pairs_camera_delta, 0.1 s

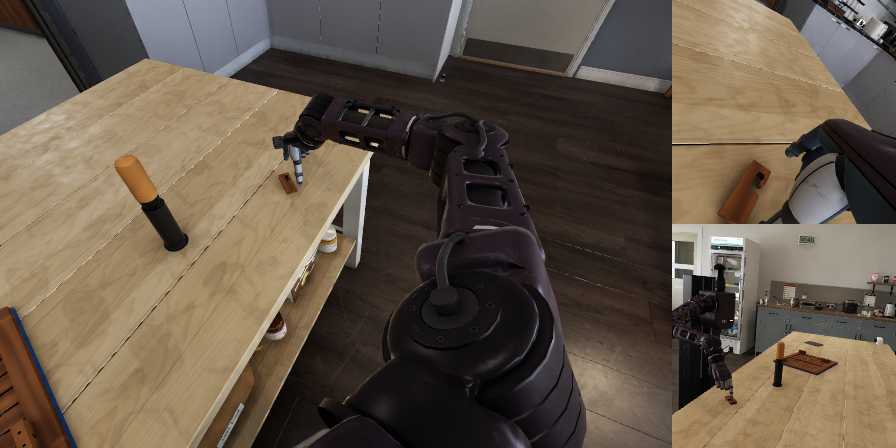R -101 -131 748, -14 69 71, -41 -69 59, 56, tips 13 -8 104, 13 85 105, 5 37 62, -8 33 55, -18 33 50. Base. Head -51 50. Camera 1300, 0 -64 -77

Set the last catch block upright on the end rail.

position x=+7 y=-3 z=+2 rotation rx=-3.6 ry=-6.4 rz=+5.3 grip=+1 thumb thumb_x=+0 thumb_y=+0 thumb_z=+0 index index_x=+0 index_y=+2 index_z=+0 middle middle_x=+0 middle_y=+0 middle_z=+0 little little_x=+1 little_y=-1 little_z=+0
